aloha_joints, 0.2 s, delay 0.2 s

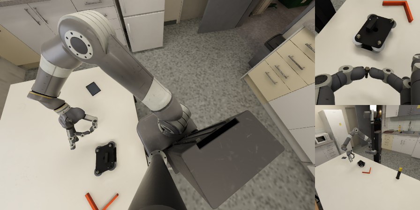R joints -27 41 32 97 -17 86 -69, 258 427 126, -59 -7 -80, -13 99 1, 7, tips 0 -17 158, 30 105 172, 0 13 160, -30 95 176. Torso joints 674. Base. Head -30 68. Camera -11 128 757, 32 -19 -93, -50 -87 0
[-0.472, 0.708, 0.563, 1.692, -0.302, 1.494, -1.209, 0.04, 0.000, -0.017, 0.158, 0.030, 0.105, 0.172, 0.000, 0.013, 0.160, -0.030, 0.095, 0.176, 0.674, 0.000, 0.000, 0.000, -0.524, 1.188]

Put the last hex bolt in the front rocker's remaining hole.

[-0.621, 0.835, 0.623, 1.544, -0.646, 1.847, -1.543, 0.00, 0.000, -0.012, 0.155, 0.030, 0.108, 0.170, 0.000, 0.005, 0.156, -0.030, 0.094, 0.176, 0.674, 0.000, 0.000, 0.000, -0.524, 1.188]
